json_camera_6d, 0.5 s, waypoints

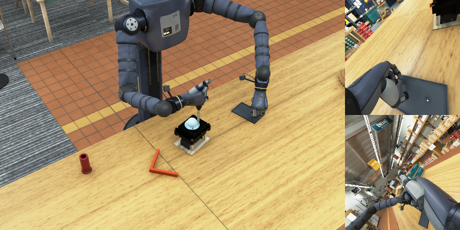R 144 -142 1782, 48 -67 57, 86 23 -45, 0, tips 68 94 79, 22 37 75, 5 29 65, -11 28 64, -28 40 74. L 410 0 2071, -13 69 72, 2 -72 69, 6, tips 18 -32 107, 18 -62 108, 6 -43 74, -10 -40 66, -21 -39 59. Base. Camera 1415, -1 -74 -67
{"right": {"position": [0.144, -0.142, 1.782], "rotation": [-0.168, -0.708, -0.686, 0.861, 0.234, -0.452], "gripper": 0.000, "thumb": [0.068, 0.094, 0.079], "index": [0.022, 0.037, 0.075], "middle": [0.005, 0.029, 0.065], "ring": [-0.011, 0.028, 0.064], "little": [-0.028, 0.040, 0.074]}, "left": {"position": [0.410, 0.000, 2.071], "rotation": [-0.992, -0.104, -0.075, 0.023, -0.719, 0.694], "gripper": 0.006, "thumb": [0.018, -0.032, 0.107], "index": [0.018, -0.062, 0.108], "middle": [0.006, -0.043, 0.074], "ring": [-0.010, -0.040, 0.066], "little": [-0.021, -0.039, 0.059]}, "base": [0.000, 0.000, 0.000]}

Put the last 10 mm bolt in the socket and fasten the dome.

{"right": {"position": [0.144, -0.143, 1.782], "rotation": [-0.166, -0.712, -0.683, 0.861, 0.233, -0.452], "gripper": 0.000, "thumb": [0.064, 0.096, 0.080], "index": [0.022, 0.037, 0.071], "middle": [0.005, 0.031, 0.060], "ring": [-0.011, 0.030, 0.060], "little": [-0.028, 0.040, 0.071]}, "left": {"position": [0.392, -0.015, 2.090], "rotation": [-0.807, -0.511, 0.297, 0.576, -0.570, 0.586], "gripper": 0.005, "thumb": [0.018, -0.032, 0.108], "index": [0.018, -0.062, 0.108], "middle": [0.006, -0.044, 0.074], "ring": [-0.010, -0.040, 0.065], "little": [-0.021, -0.039, 0.059]}, "base": [0.000, 0.000, 0.000]}
